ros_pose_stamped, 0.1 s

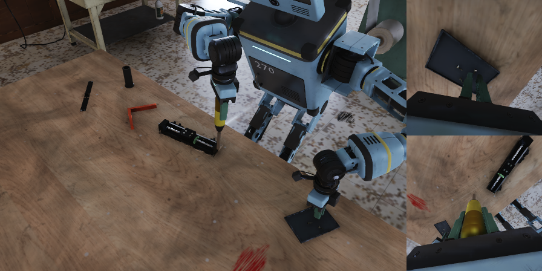R 517 61 283, 0 0 -100, -54 -84 0, 35. L 439 430 30, -1 14 -99, -100 0 1, 10. Base. Camera 1092 535 879, -53 -50 -68, -70 72 1
right_pose: {position: {x: 0.5166, y: 0.0612, z: 0.2827}, orientation: {x: -0.960, y: 0.281, z: -0.001, w: 0.000}}
right_gripper: {position: 0.0346}
left_pose: {position: {x: 0.4390, y: 0.4297, z: 0.0304}, orientation: {x: -0.705, y: 0.705, z: 0.053, w: 0.048}}
left_gripper: {position: 0.0097}
base: {forward: 0.0000, left: 0.0000, turn_left: 0.000}

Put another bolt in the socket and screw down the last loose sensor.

right_pose: {position: {x: 0.5164, y: 0.0611, z: 0.2839}, orientation: {x: -0.960, y: 0.281, z: -0.001, w: 0.001}}
right_gripper: {position: 0.0251}
left_pose: {position: {x: 0.4390, y: 0.4312, z: 0.0254}, orientation: {x: -0.706, y: 0.705, z: 0.052, w: 0.047}}
left_gripper: {position: 0.0099}
